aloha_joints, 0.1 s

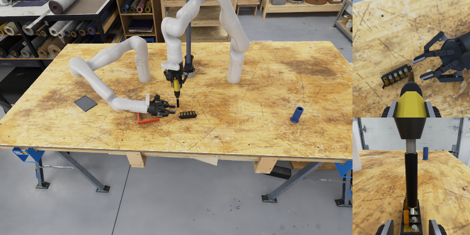R joints -41 88 -59 101 -12 40 121, 459 -82 77, -16 96 -24, 99 16 -1, 42. L joints 56 34 24 70 -13 78 -17, 452 -42 259, 1 0 -100, -29 -96 0, 31. Camera 1360 70 965, -68 -10 -73, -8 99 -5
[0.984, 0.601, 0.415, 1.216, -0.230, 1.366, -0.298, 0.36, -0.720, 1.535, -1.031, 1.758, -0.207, 0.694, 2.111, 0.49]

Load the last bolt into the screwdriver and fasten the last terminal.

[0.964, 0.548, 0.417, 1.313, -0.215, 1.322, -0.260, 0.24, -0.685, 1.477, -1.014, 1.790, -0.201, 0.625, 2.083, 0.63]
